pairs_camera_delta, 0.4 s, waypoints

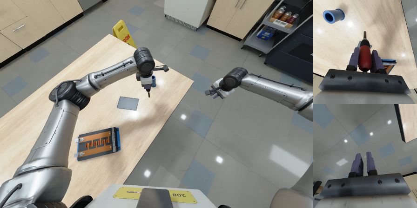R 358 -57 637, 0 36 93, -52 -80 31, 13. L -51 -111 580, -1 37 93, 10 93 -36, 30. Base. Camera 732, 0 -36 -93

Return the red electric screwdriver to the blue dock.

R: position x=-1 y=+0 z=+0 rotation rx=-0.1 ry=+0.0 rz=+0.0 | L: position x=-1 y=-1 z=-1 rotation rx=+0.0 ry=+0.0 rz=+0.0 grip=-30 | base forward=+0 left=+0 turn_left=-3.4
